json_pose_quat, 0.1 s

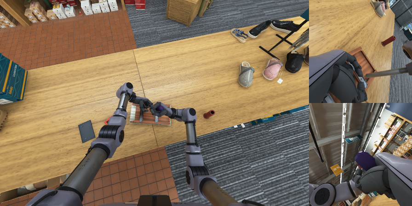R 378 28 1055, -51 84 17, 81 41 43, 0, tips 35 64 102, 21 39 66, 5 38 66, -11 34 62, -26 31 59. L 456 38 869, -80 -49 -34, -59 63 50, 3, tips 16 -33 108, 22 -60 109, 5 -44 74, -11 -40 66, -27 -37 60. Base. Head 0 69. Camera 216 0 1645, 36 0 -93, 0 -100 0
{"right": {"position": [0.378, 0.028, 1.055], "rotation": [0.566, -0.181, -0.618, -0.514], "gripper": 0.000, "thumb": [0.035, 0.064, 0.102], "index": [0.021, 0.039, 0.066], "middle": [0.005, 0.038, 0.066], "ring": [-0.011, 0.034, 0.062], "little": [-0.026, 0.031, 0.059]}, "left": {"position": [0.456, 0.038, 0.869], "rotation": [0.575, 0.429, -0.697, -0.003], "gripper": 0.003, "thumb": [0.016, -0.033, 0.108], "index": [0.022, -0.060, 0.109], "middle": [0.005, -0.044, 0.074], "ring": [-0.011, -0.040, 0.066], "little": [-0.027, -0.037, 0.060]}, "base": [0.000, 0.000, 0.000], "head": [0.000, 1.200]}

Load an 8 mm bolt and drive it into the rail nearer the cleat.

{"right": {"position": [0.411, 0.029, 1.037], "rotation": [0.579, -0.236, -0.615, -0.481], "thumb": [0.035, 0.065, 0.102], "index": [0.019, 0.045, 0.059], "middle": [0.008, 0.047, 0.057], "ring": [-0.009, 0.042, 0.054], "little": [-0.026, 0.040, 0.046]}, "left": {"position": [0.456, 0.038, 0.868], "rotation": [0.576, 0.432, -0.694, -0.008], "index": [0.022, -0.059, 0.109], "ring": [-0.012, -0.040, 0.066], "little": [-0.026, -0.037, 0.059]}}
